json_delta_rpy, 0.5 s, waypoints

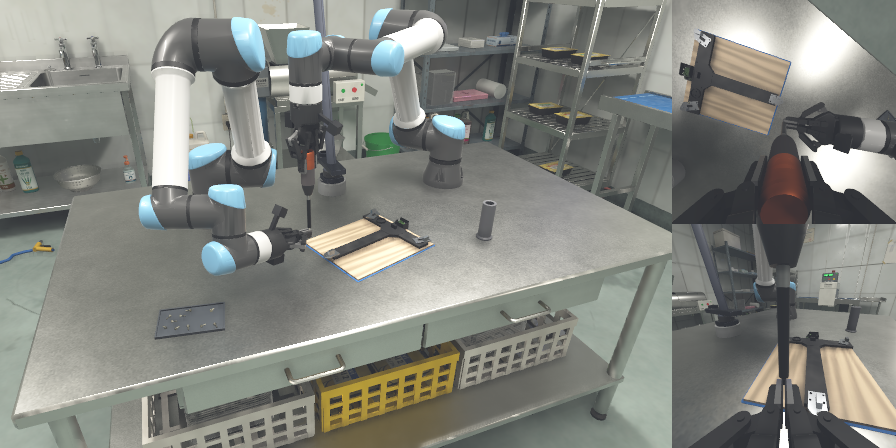R 412 -228 86, -49 85 -21, 87 50 0, 2. L 400 -207 283, 1 0 -100, 59 -81 1, 35. Camera 1451 -522 700, -82 31 -48, 35 94 0

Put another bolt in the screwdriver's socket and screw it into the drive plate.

{"right": {"position": {"x": 0.6, "y": -1.3, "z": 0.0}, "grip": 0.20}, "left": {"position": {"x": 0.0, "y": -0.1, "z": 1.0}, "grip": 0.00}}
